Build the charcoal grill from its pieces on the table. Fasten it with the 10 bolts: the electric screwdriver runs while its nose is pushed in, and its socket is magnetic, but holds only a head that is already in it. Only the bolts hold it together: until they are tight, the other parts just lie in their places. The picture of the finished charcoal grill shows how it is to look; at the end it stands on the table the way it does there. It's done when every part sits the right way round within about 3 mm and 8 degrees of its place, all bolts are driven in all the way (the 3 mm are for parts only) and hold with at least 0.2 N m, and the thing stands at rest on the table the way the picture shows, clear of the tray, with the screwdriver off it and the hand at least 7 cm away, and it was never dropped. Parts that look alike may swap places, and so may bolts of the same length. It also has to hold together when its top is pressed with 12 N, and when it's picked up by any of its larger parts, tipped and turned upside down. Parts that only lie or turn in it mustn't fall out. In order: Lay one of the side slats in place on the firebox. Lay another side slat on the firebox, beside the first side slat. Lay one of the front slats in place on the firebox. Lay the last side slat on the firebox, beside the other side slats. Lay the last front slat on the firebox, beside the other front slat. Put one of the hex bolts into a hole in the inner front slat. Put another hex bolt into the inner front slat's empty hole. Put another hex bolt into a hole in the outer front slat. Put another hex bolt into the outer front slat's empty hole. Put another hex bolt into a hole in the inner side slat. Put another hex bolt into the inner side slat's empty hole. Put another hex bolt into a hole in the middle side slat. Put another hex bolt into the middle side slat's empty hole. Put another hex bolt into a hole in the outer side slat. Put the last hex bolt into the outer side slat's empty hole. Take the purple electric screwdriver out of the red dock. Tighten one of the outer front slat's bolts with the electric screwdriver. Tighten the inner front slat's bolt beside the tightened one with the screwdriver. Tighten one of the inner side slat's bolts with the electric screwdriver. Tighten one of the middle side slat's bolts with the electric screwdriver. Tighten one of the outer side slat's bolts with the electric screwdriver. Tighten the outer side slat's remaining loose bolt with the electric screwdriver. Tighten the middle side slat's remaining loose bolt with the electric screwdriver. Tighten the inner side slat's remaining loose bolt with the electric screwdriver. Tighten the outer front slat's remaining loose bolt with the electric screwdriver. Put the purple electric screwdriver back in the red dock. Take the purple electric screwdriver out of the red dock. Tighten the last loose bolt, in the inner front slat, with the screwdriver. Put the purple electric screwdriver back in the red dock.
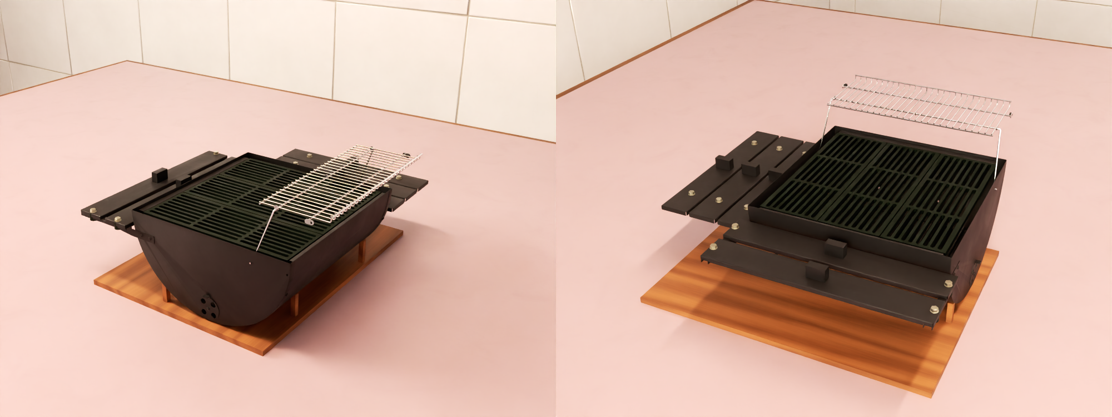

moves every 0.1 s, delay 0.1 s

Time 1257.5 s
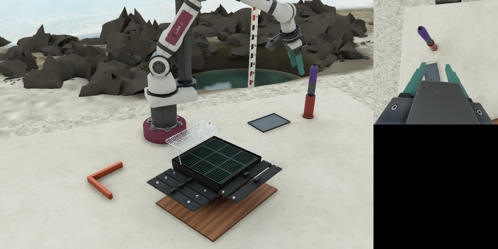C528 R602631602533590529530520407050

R516503514498484494500
R516504514497484494500
R515505514497484494500
R514505514498486495500
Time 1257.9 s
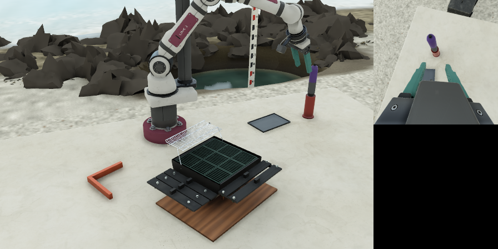C528 R609632608532588534553512416050

R513504513498488495500
R510503509499491496500
R508503506499493497500
R508503506499493497500
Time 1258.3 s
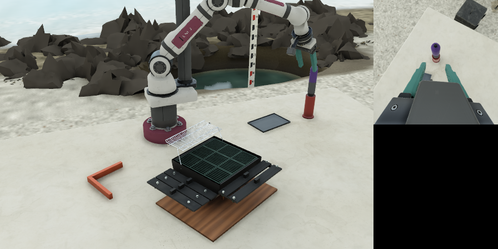C528 R614634614531587537569506427050

R509507509499493497500
R512517514499493497500
R513523516499495497500
R511524514500498498500
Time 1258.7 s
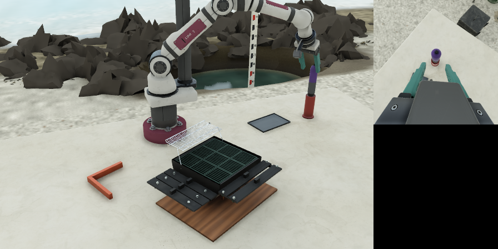C528 R618638618530587539576502435050

R508521511
R507517508
R505512504
hold
